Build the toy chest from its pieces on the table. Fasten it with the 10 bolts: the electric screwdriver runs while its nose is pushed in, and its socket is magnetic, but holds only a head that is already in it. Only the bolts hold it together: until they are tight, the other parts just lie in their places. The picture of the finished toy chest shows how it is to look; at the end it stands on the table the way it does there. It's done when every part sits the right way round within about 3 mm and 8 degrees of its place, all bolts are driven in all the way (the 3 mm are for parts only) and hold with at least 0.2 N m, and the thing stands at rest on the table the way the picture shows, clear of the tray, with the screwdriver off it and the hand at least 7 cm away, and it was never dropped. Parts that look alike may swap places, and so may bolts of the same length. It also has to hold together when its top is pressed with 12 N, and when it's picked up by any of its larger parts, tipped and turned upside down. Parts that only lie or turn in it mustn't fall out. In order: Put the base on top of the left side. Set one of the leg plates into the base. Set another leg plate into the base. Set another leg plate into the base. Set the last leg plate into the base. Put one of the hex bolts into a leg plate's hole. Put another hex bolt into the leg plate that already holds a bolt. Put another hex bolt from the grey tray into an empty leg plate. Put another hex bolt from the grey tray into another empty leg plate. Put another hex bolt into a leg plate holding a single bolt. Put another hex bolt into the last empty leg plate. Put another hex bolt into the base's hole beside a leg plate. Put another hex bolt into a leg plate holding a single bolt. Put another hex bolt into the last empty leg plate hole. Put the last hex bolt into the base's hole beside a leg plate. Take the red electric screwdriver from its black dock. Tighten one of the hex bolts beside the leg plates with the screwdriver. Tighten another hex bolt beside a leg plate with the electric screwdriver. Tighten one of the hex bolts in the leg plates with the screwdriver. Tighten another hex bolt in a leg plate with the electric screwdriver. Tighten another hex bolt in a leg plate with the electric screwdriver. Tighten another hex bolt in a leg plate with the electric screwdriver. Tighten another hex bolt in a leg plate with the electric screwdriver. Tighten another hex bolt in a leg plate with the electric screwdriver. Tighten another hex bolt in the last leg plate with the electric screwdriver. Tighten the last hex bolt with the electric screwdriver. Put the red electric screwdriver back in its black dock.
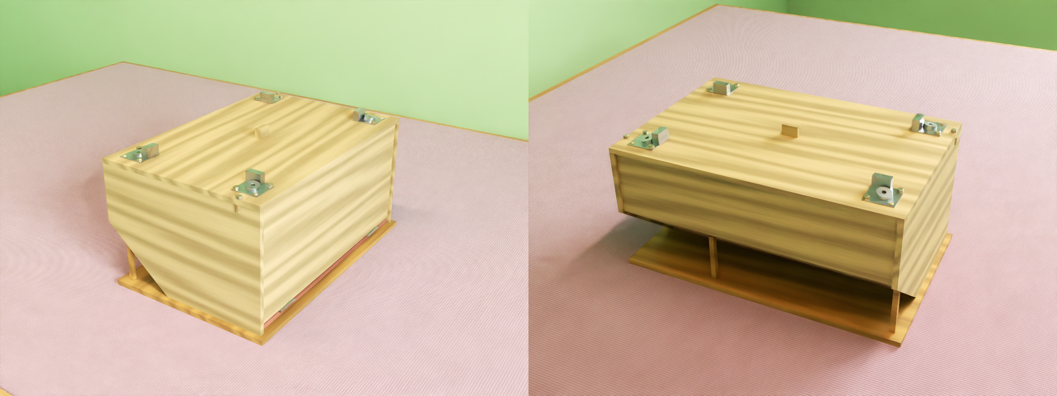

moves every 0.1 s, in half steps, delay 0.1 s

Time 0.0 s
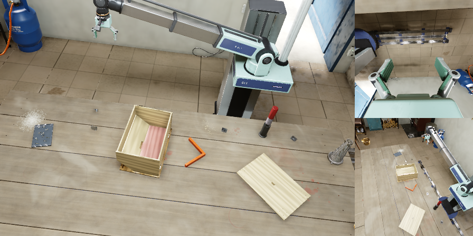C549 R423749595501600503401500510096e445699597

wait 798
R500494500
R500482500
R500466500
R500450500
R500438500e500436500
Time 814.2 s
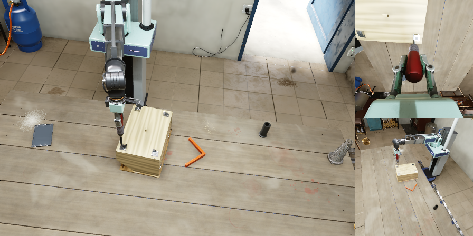C549 R458756460498600500491500400031e453702483

hold
hold
hold
hold
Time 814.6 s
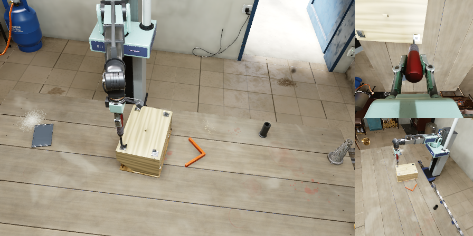C549 R458756460498600500491500400031e453702483

R501510502
hold
hold
hold
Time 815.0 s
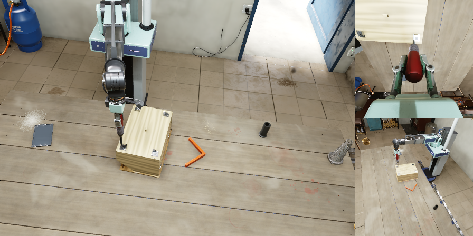C549 R458756460498600500491500400031e453702483

hold
hold
R502510499
hold
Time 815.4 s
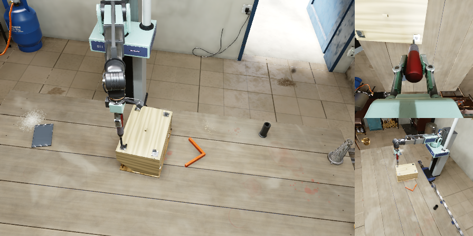C549 R458756460498600500491500400031e453702483

hold
R500510500
hold
R500510500
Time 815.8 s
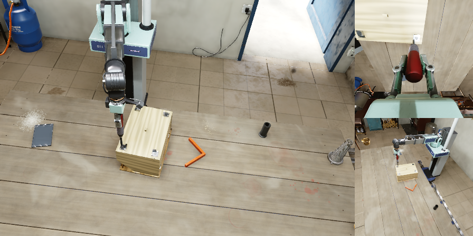C549 R458756460498600500491500400031e453703483

hold
hold
hold
R502500499500500500500
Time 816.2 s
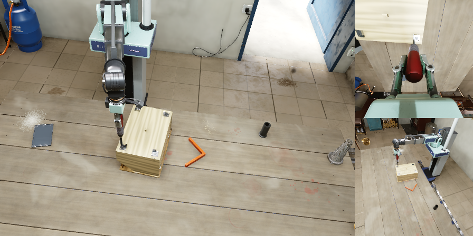C549 R458756460498600500492500400031e453703483

hold
hold
R500504500
hold
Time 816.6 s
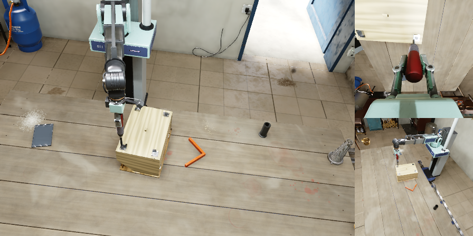C549 R458756460498600500491500400031e453702483

hold
hold
hold
hold
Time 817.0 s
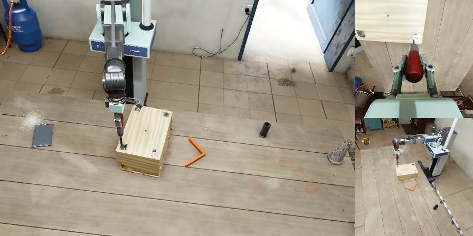C549 R458756460498600500491500400031e453702483

hold
hold
hold
hold
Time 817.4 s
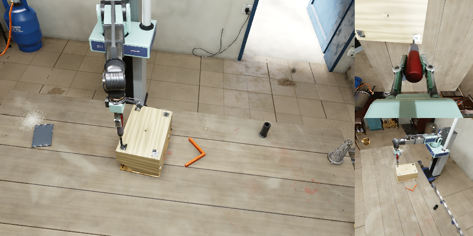C549 R458756460498600500491500400031e453702483

hold
hold
hold
hold
hold
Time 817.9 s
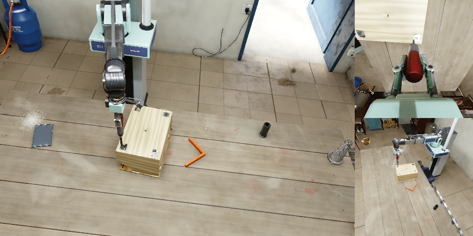C549 R458756460498600500491500400031e453702483

hold
hold
hold
hold
hold
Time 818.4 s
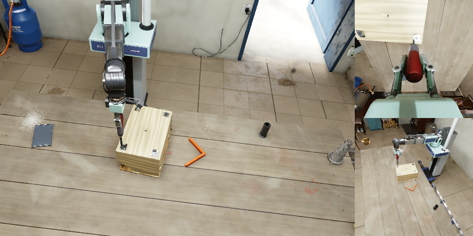C549 R458756460498600500492500400031e453702483

hold
hold
hold
hold
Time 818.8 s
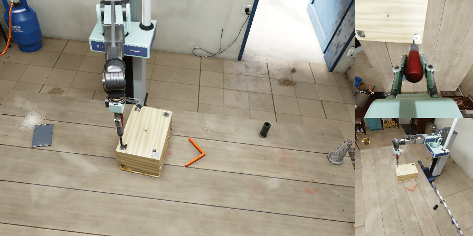C549 R458756460498600500491500400031e453702483

hold
hold
hold
R502496499
R503478498
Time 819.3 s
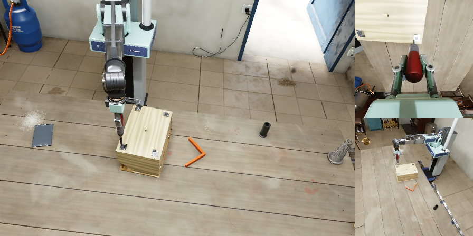C549 R458756460498600500491500400031e453702483

R510462490
R523454474
R530462463
R531484461
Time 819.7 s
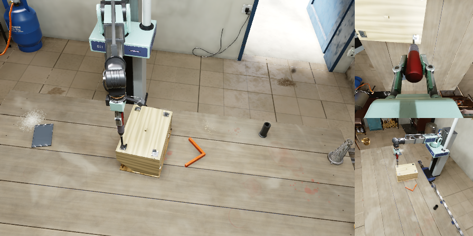C549 R459751458499600500492500400031e454698481

R522500472
R511508487
R505510497
R501508502
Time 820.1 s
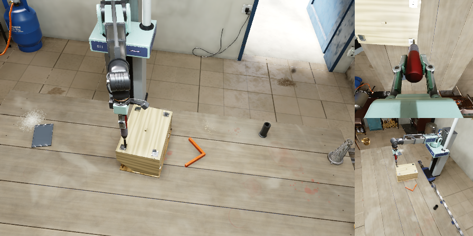C549 R463750453498600500491500400031e458697476

R501506502
hold
hold
hold
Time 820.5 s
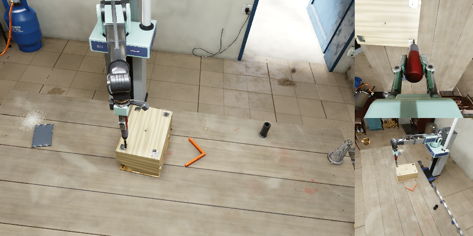C549 R463751453499600500491500400031e458698476

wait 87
R497500500
R496504501
R494506499
R497508500
R499506498
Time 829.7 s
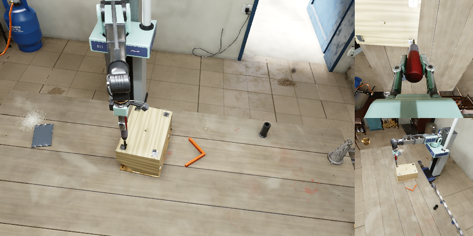C549 R463752453499600500491500400031e457699476

R500504500
R498504501
hold
R498504501
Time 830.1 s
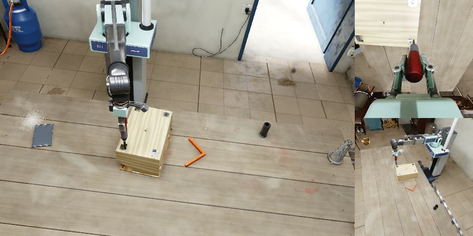C549 R463753453498600500491500400031e457700476

R500508500
R498512501
R500516500
R500516500
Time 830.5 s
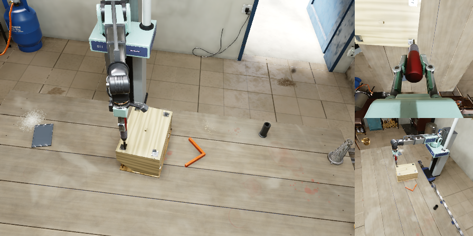C549 R462754453498600500492500400031e457700476

hold
hold
R501508502
hold
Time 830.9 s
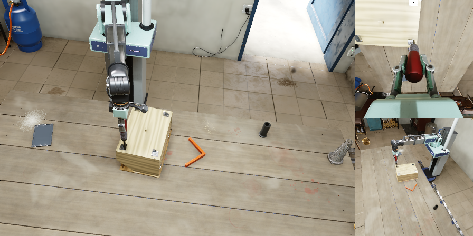C549 R462755453498600500492500400031e457701476

hold
R502508499502500499500
hold
R502510499
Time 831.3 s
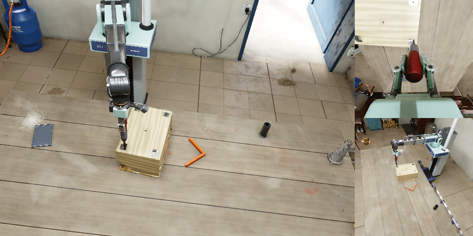C549 R462755453498600500492500400031e457701476

hold
hold
R500508500
hold
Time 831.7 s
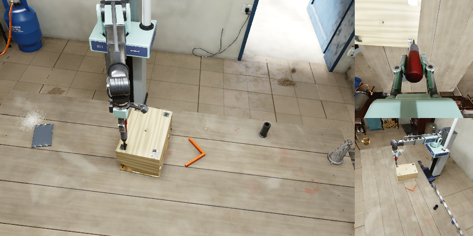C549 R462755453498600500492500400031e457702476

hold
hold
hold
R503508500
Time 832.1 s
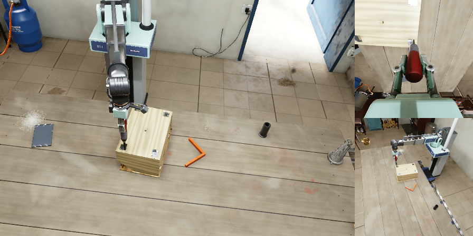C549 R462755453498600500492500400031e457702476

hold
R503510500
hold
hold
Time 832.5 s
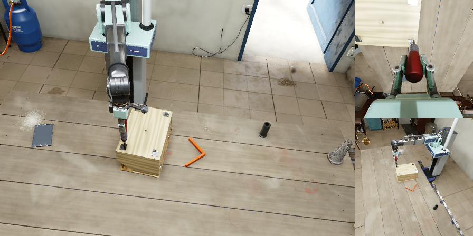C549 R463756453498600500492500400031e457702476

hold
hold
hold
hold
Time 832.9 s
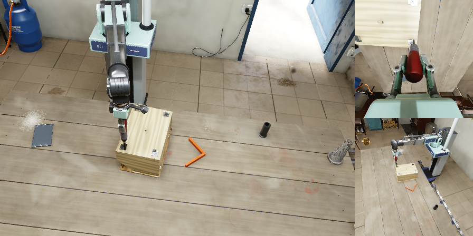C549 R463756453498600500492500400031e457702476

hold
hold
R501508502
hold
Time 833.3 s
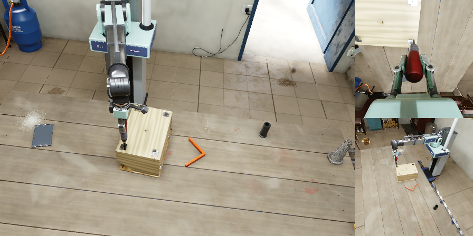C549 R463756453498600500492500400031e457702476

hold
R500508500
R500510500
hold
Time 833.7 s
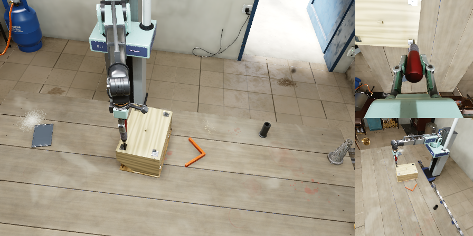C549 R462756453498600500492500400031e457702476

hold
hold
hold
hold
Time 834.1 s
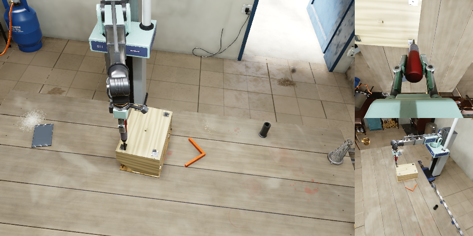C549 R462756453498600500492500400031e457702476

hold
hold
hold
hold
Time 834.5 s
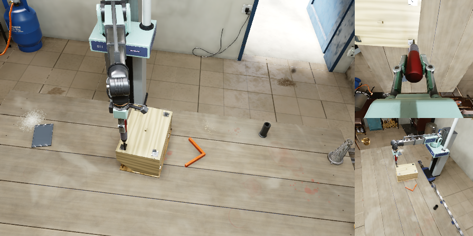C549 R462756453498600500492500400031e457702476

hold
hold
hold
hold
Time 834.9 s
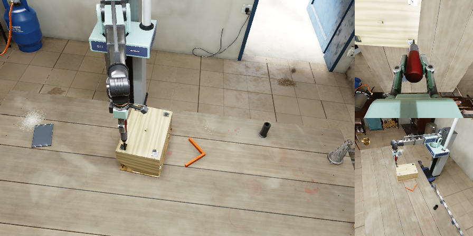C549 R462756453498600500492500400031e457702476

hold
hold
hold
hold
hold
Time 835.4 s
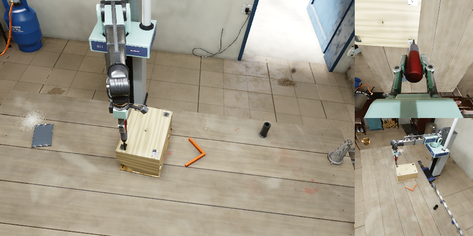C549 R462756453498600500492500400031e457702476

hold
hold
hold
hold
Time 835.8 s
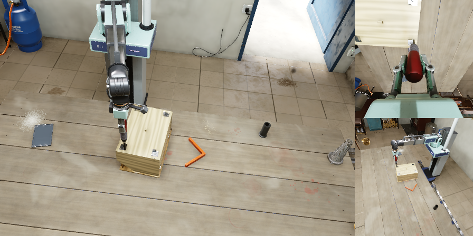C549 R462756453498600500492500400031e457702476

R503502500
R506482501
R519462499
R553450494
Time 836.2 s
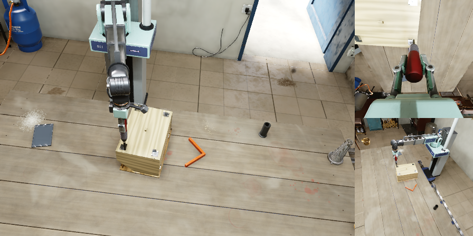C549 R463755453498600500491500400031e457702476

R585446488
R614458480
R623474476
R617490478
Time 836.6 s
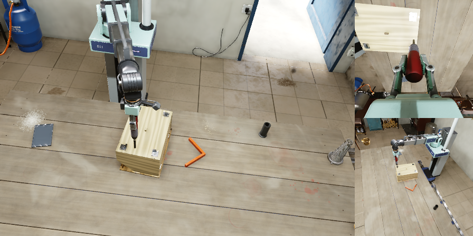C549 R477747450499600500491500400031e468695474

R599500483
R573510489
R547516493
R525518497
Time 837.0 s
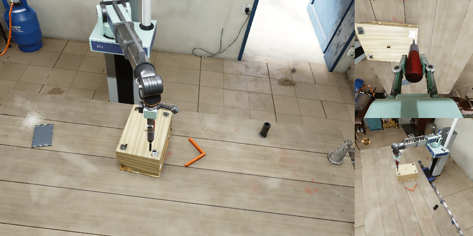C549 R493748447499600500492500400031e483694470

R510516500
R503512500
R501508502
hold
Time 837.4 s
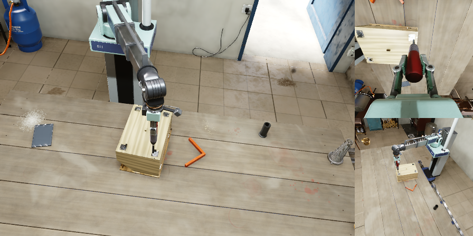C549 R495751447499600500491500400031e486697469

R500500500
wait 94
R498500501
R496504501
R493508500
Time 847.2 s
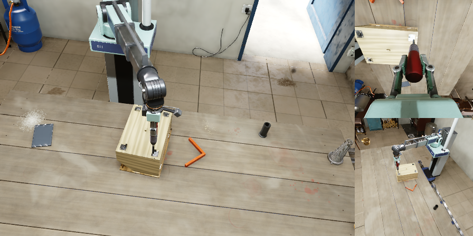C549 R495751447499600500492500400031e486697469

R492508499
R494508499
R499506498
R500504500
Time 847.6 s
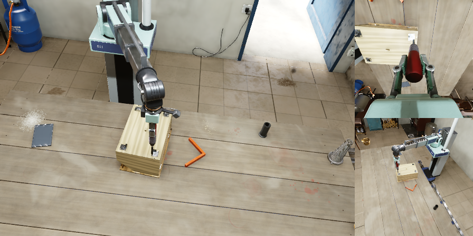C549 R494753447499600500492500400031e485699469

R502502499
R500502500
R500504500
R500508500
R499512498
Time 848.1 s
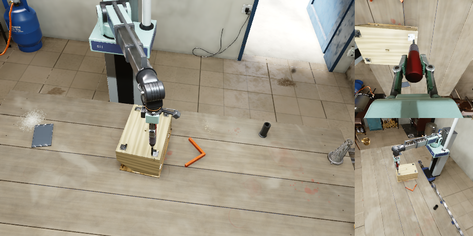C549 R494754447499600500492500400031e485700469

R499516498
R500514500
R502512499
hold
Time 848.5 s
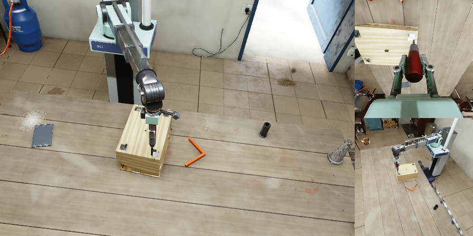C549 R494755447499600500492500400031e485701469

R502510499
hold
hold
hold
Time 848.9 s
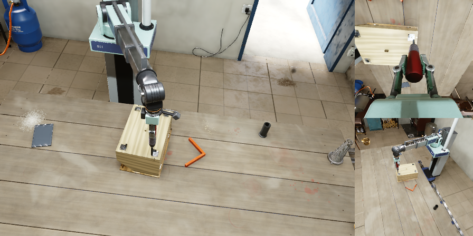C549 R494755447499600500492500400031e485701469

hold
R500508500
R500510500
hold
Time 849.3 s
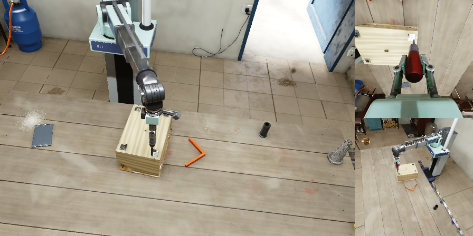C549 R494755447499600500492500400031e485701469

hold
R500508500
hold
R501510502
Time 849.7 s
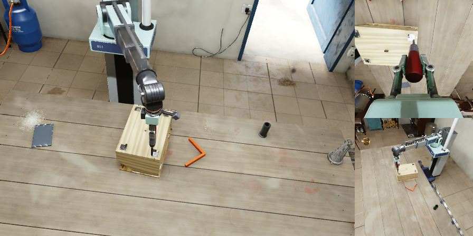C549 R494755447499600500492500400031e485701469

hold
hold
R500508500
hold
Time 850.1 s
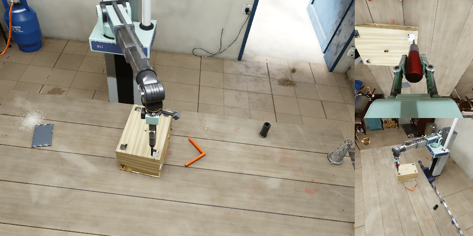C549 R494756447499600500492500400031e485702469

hold
hold
R502510499
hold
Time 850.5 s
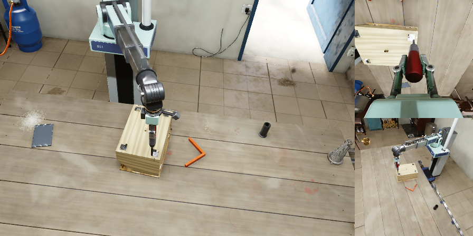C549 R494756447499600500492500400031e485702469

hold
hold
R500508500
hold
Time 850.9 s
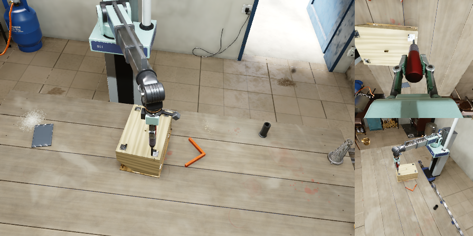C549 R494756447499600500492500400031e485702469

R500510500
hold
hold
R500510500
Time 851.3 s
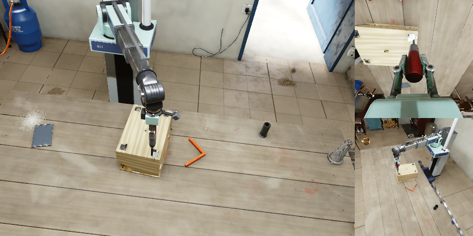C549 R494756447499600500492500400031e485702469

hold
hold
R502510499
hold
